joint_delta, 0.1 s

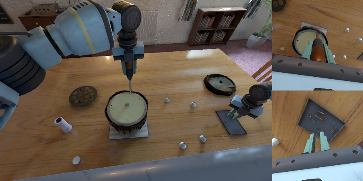R joints 93 81 -103 89 88 -61 58, 387 -562 64, 0 0 -100, -75 -66 0, 16. L joints 113 1 -86 63 92 -96 62, 543 -29 304, 1 0 -100, 0 -100 0, 30. Torso joints 470. Base. Camera 149 -10 626, 65 -8 -75, -12 -99 0

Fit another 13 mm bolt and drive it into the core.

L500500500500500500500470
